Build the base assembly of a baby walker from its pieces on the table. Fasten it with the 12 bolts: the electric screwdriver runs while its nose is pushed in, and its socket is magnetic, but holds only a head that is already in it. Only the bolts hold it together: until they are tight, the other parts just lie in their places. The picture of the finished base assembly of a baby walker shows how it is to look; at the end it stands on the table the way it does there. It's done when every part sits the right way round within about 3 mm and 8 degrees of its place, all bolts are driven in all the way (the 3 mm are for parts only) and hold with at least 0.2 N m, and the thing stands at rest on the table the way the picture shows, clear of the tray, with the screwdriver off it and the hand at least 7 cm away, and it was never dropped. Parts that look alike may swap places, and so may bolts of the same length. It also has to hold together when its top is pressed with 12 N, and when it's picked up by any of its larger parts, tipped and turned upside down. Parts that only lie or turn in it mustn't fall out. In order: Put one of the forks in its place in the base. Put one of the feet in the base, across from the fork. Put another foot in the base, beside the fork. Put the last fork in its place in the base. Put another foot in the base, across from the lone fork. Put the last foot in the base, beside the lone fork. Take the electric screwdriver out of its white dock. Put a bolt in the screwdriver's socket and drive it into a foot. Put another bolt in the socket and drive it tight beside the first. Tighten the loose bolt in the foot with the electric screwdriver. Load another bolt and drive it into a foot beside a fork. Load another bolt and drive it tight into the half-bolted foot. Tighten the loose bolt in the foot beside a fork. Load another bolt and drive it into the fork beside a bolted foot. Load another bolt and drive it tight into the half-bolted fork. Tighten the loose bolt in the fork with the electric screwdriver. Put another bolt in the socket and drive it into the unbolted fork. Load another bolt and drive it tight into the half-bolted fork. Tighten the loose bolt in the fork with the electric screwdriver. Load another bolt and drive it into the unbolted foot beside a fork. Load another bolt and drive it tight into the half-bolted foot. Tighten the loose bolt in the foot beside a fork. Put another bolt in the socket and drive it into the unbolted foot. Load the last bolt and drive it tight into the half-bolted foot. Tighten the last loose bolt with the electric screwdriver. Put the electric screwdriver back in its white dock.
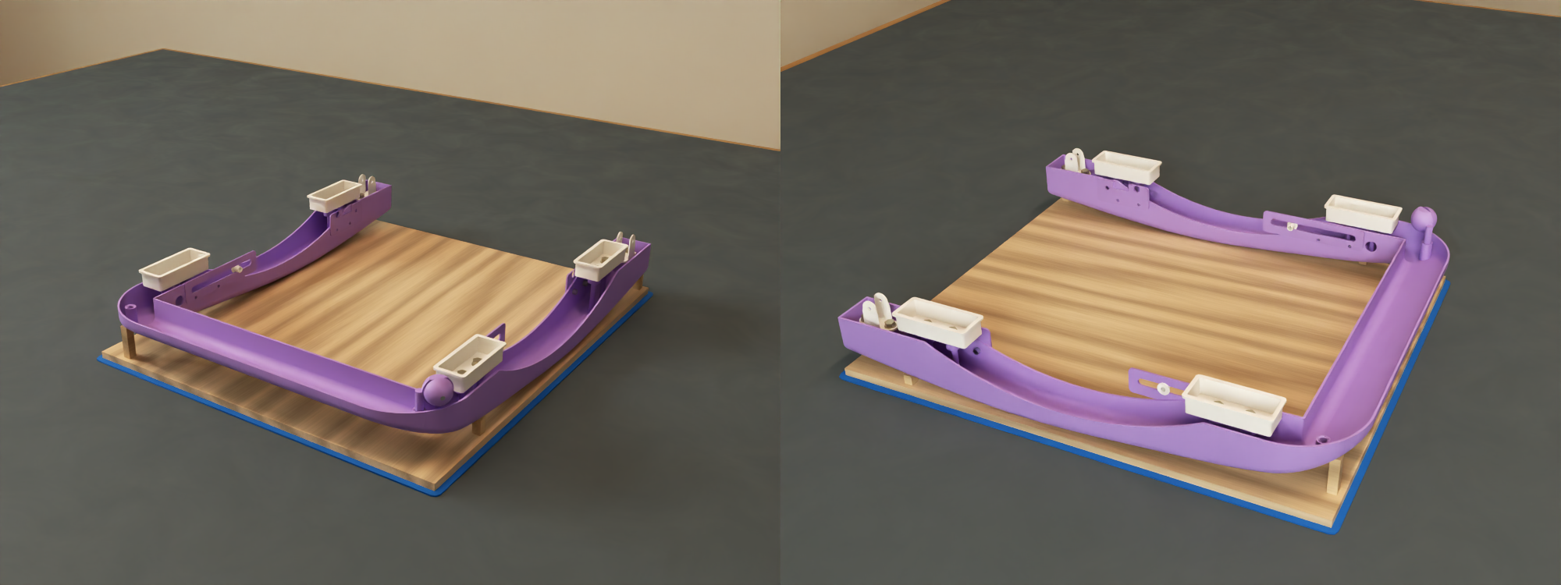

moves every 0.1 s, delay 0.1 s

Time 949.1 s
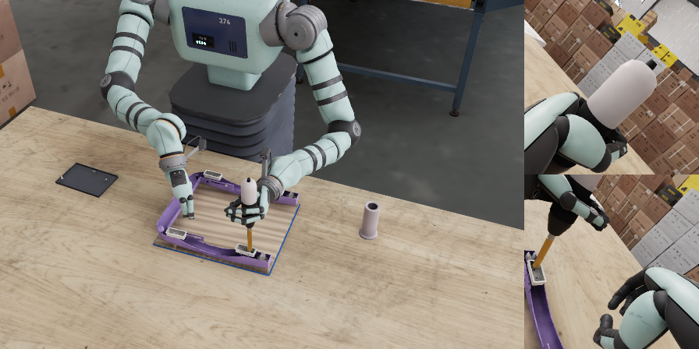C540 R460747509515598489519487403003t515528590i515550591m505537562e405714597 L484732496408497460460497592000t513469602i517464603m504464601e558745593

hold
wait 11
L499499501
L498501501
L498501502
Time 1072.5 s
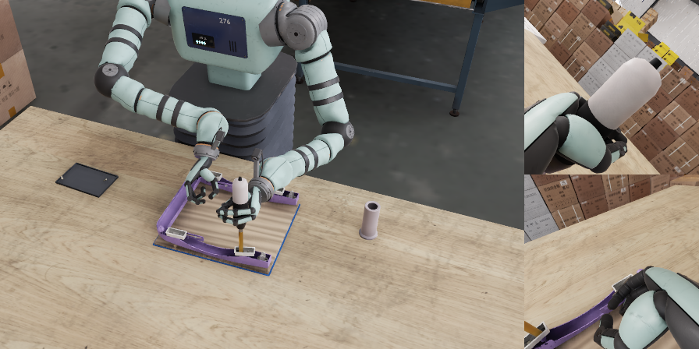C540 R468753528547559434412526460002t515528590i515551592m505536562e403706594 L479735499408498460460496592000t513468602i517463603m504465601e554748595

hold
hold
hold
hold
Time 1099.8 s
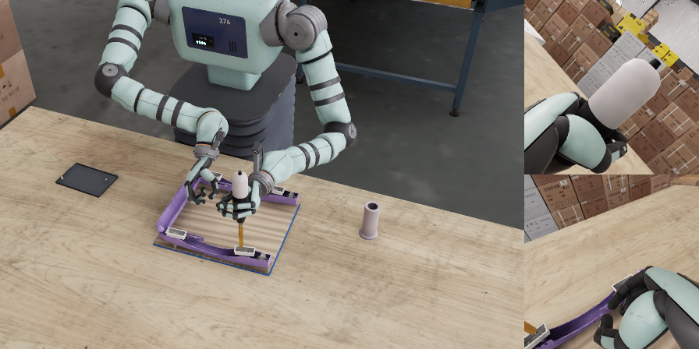C540 R468753528547559434412526460002t515528590i515551592m505536562e403706594 L479730498408497460460496592000t513468602i517463603m504465601e555747593

hold
hold
hold
hold
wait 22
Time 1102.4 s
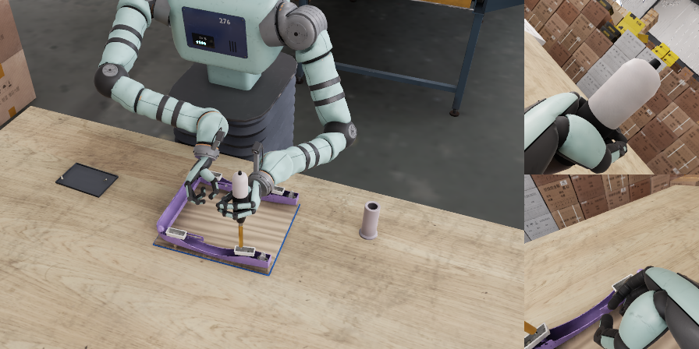C540 R468753528547559434412526460002t515528590i515551592m505536562e403706594 L479730498408497460460496592000t513469602i517463603m504465601e555747593

hold
hold
hold
hold
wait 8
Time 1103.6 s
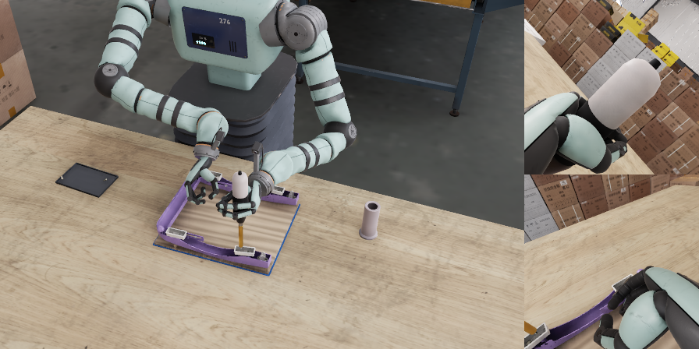C540 R468753528547559434412526460002t515528590i515551592m505536562e403706594 L479730498408497460460496592000t513469602i517463603m504465601e555747593

hold
hold
hold
hold
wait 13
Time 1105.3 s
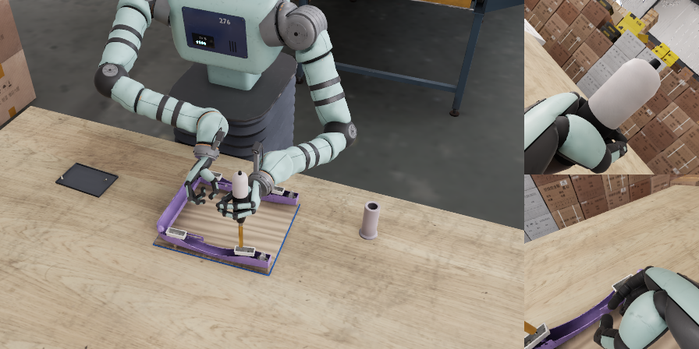C540 R468753528547559434412526460002t515528590i515551592m505536562e403706594 L479730498408497460460496592000t513469602i517463603m504465601e555747593

hold
hold
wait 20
L499498501
L500498500
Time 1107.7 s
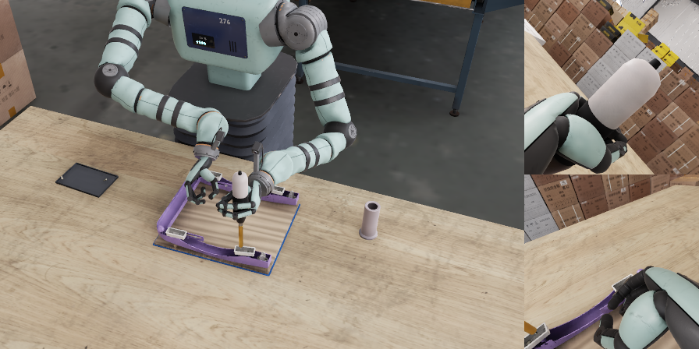C540 R468753528547559434412526460002t515528590i515551592m505536562e403706594 L479730498408497460460496592000t513469602i517463603m504465601e555747593

L500498499501500499500e503496494
L499499499503500499500
L499500499
L499501499502500499500
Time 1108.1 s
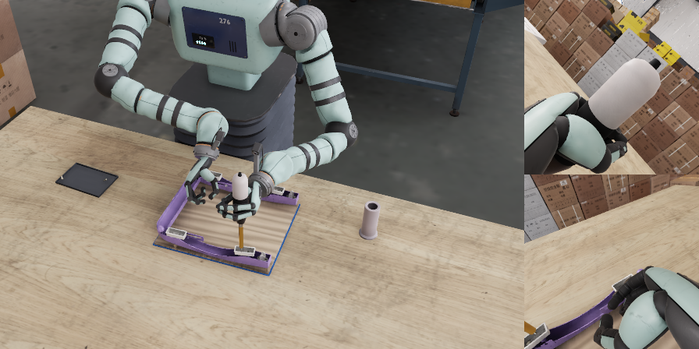C540 R468753528547559434412526460002t515528590i515551592m505536562e403706594 L479730497408498460460494592000t513469602i517463603m504465601e556746591

L499501500
L499502502
L500501502
L500500502
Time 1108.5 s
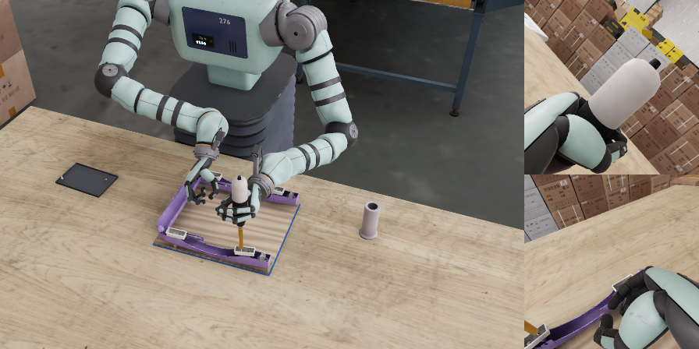C540 R468753528547559434412526460002t515528590i515551592m505536562e403706594 L479732497408500460460493591000t513469602i517463603m504465601e555746591

hold
hold
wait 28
L499498501
L499500501
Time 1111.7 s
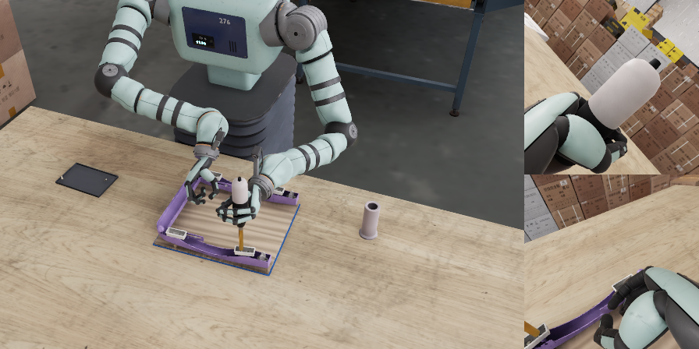C540 R468753528547559434412526460002t515528590i515551592m505536562e403706594 L479733497408499460460493591000t513469602i517463603m504465601e555746591

L499500502
hold
hold
L500498502
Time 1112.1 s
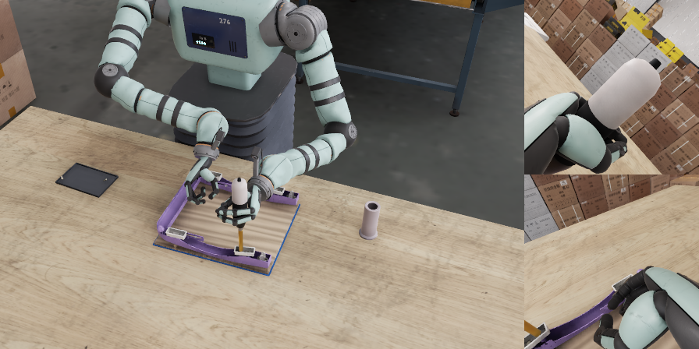C540 R468753528547559434412526460002t515528590i515551592m505536562e403706594 L479733497408500460460493591000t513469602i517463603m504465601e555746591

hold
L500498503
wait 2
L499498502
L499499502
L500499502
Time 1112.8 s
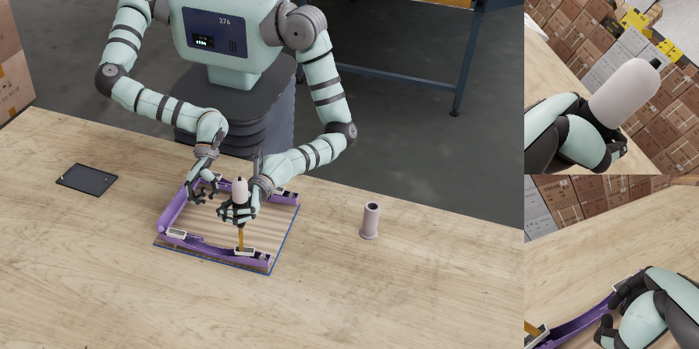C540 R468753528547559434412526460002t515528590i515551592m505536562e403706594 L479733497408500460460493592000t513469602i517463603m504465601e555746592

hold
hold
hold
hold
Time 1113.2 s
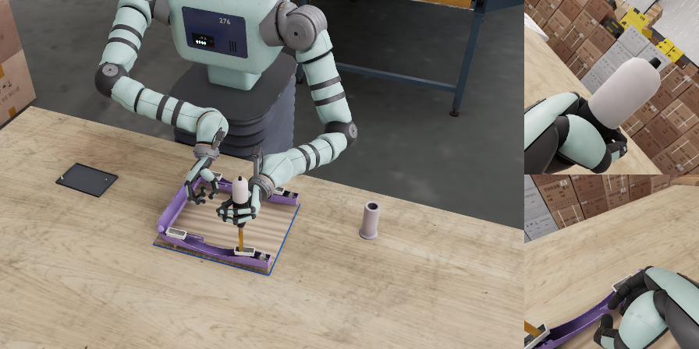C540 R468753528547559434412526460002t515528590i515551592m505536562e403706594 L479733497408500460460493592000t513469602i517463603m504465601e555746592

hold
hold
hold
hold
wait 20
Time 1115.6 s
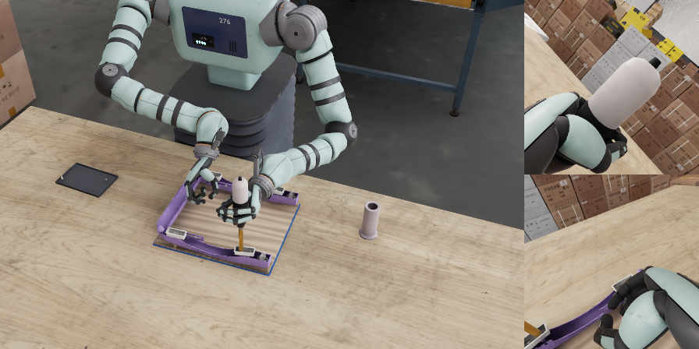C540 R468753528547559434412526460002t515528590i515551592m505536562e403706594 L479733497408500460460493592000t513469602i517463603m504465601e555746592

hold
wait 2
L499498501
L499497501
L499496502
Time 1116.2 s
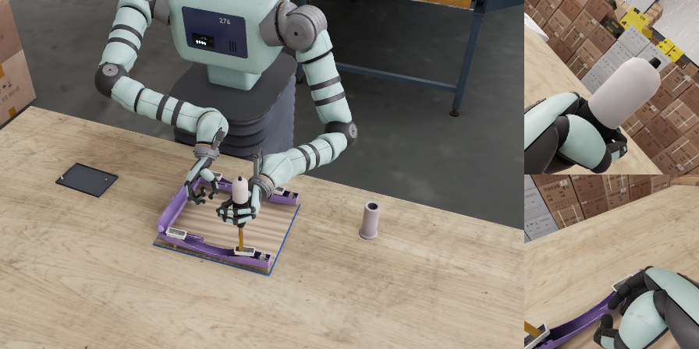C540 R468753528547559434412526460002t515528590i515551592m505536562e403706594 L479733497408500460460493592000t513469602i517463603m504465601e555746592

L499495502
hold
hold
L499497502500500500500
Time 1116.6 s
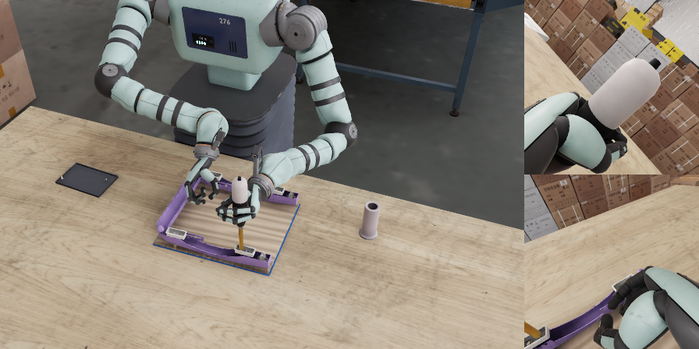C540 R468753528547559434412526460002t515528590i515551592m505536562e403706594 L479733497408500460460493591000t513469602i517463603m504465601e555746592

hold
L500497501
hold
hold
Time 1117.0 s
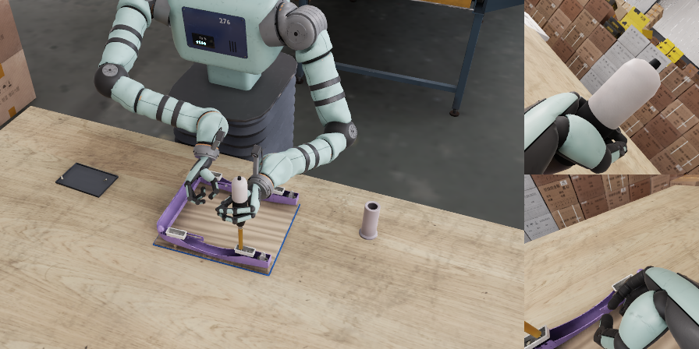C540 R468753528547559434412526460002t515528590i515551592m505536562e403706594 L479733497408499460460493591000t513469602i517463603m504465601e555746592

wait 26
L499498501
L499498500
hold
hold
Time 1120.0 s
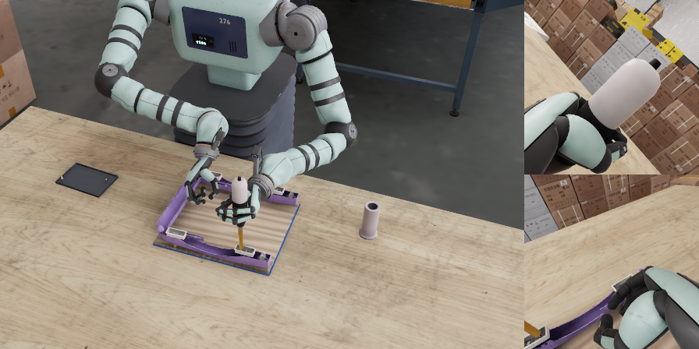C540 R468753528547559434412526460002t515528590i515551592m505536562e403706594 L479733497408499460460493591000t513469602i517463603m504465601e555746592

L500498500
hold
L499497501
hold
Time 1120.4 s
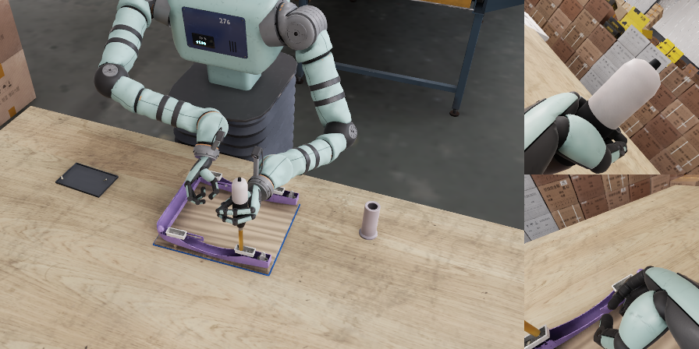C540 R468753528547559434412526460002t515528590i515551592m505536562e403706594 L479733497408499460460493591000t513469602i517463603m504465601e555746591

hold
hold
hold
hold
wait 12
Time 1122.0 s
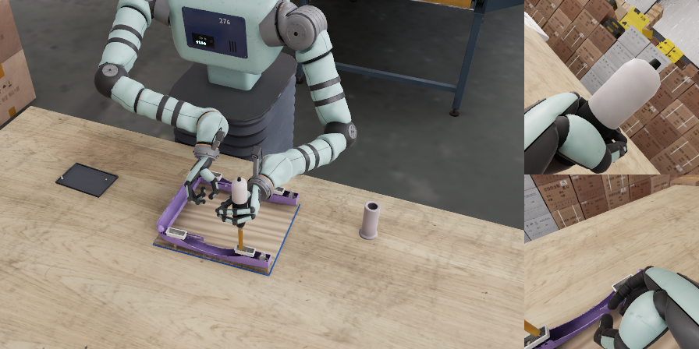C540 R468753528547559434412526460002t515528590i515551592m505536562e403706594 L479733497408499460460493591000t513469602i517463603m504465601e555746591

hold
Lt507484494
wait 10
L500499502
L501500501
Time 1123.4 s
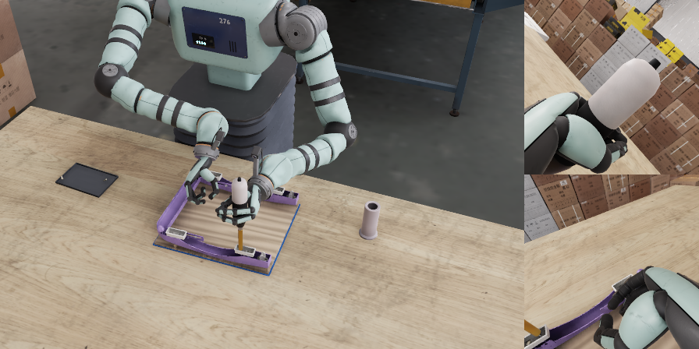C540 R468753528547559434412526460002t515528590i515551592m505536562e403706594 L479733497408499460460493591000t513469602i517463603m504465601e555746591

L501500501
Lt506484494
L499499501
hold
